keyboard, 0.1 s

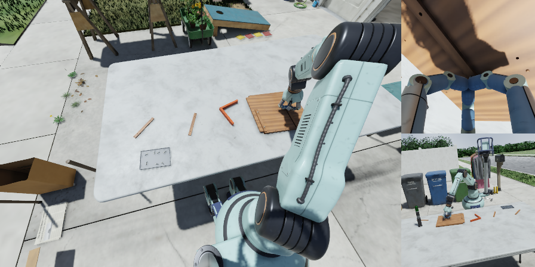R 515 618 503, 35 94 2, -52 18 84, 0, tips 0 -8 132, 7 4 133, -7 4 132. Base. Head -14 62. Camera 650, 0 88 47, 100 0 0

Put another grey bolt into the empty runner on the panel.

> r2
